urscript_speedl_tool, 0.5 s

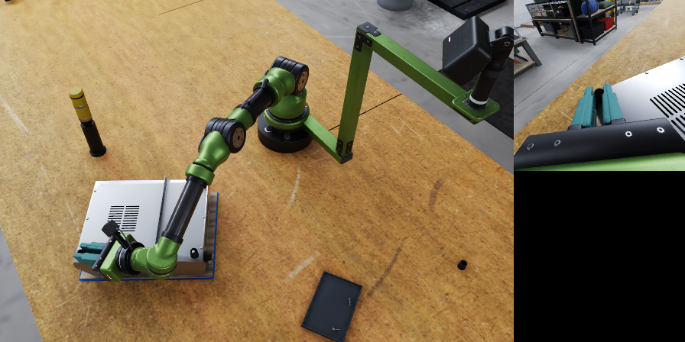R -393 910 549, -89 34 30, 31 -3 95, 16. Camera 997, 0 75 66, 100 1 0

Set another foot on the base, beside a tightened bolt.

speedl(in_tool([-0.004, 0.000, 0.001, 0.00, 0.00, 0.00]), a=5)
rq_move(255)
